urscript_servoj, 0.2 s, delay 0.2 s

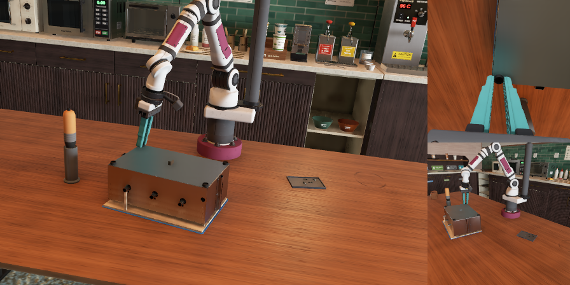R joints 23 26 109 -30 51 75, 338 -197 893, -3 -20 -98, 98 -18 0, 15. Camera 1500 181 1355, -93 -13 -35, -16 98 8
servoj([0.4033, 0.4497, 1.9051, -0.5266, 0.8861, 1.3174])
rq_move(207)

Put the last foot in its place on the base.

servoj([0.4034, 0.4522, 1.9056, -0.5271, 0.8822, 1.3206])
rq_move(159)
